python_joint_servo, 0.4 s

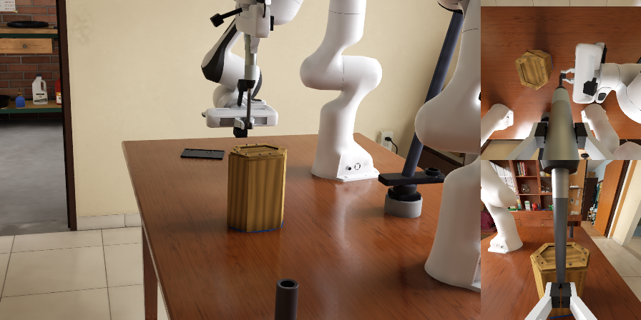R joints -104 -7 112 153 97 88 25, 426 -118 233, 0 100 -9, 100 0 0, 2. L joints -59 -18 101 95 17 81 40, 426 -106 442, 2 0 -100, 0 -100 0, 31. Camera 859 1435 626, -25 -92 -29, -97 25 3
right.servo_j([-1.823, -0.115, 1.952, 2.665, 1.699, 1.531, 0.443])
right.gripper.move(0.002)
left.servo_j([-1.034, -0.320, 1.766, 1.665, 0.304, 1.406, 0.695])
left.gripper.move(0.031)

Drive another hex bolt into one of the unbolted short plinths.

right.servo_j([-1.820, -0.110, 1.951, 2.668, 1.698, 1.527, 0.442])
right.gripper.move(0.010)
left.servo_j([-1.029, -0.317, 1.762, 1.669, 0.303, 1.401, 0.697])
left.gripper.move(0.022)
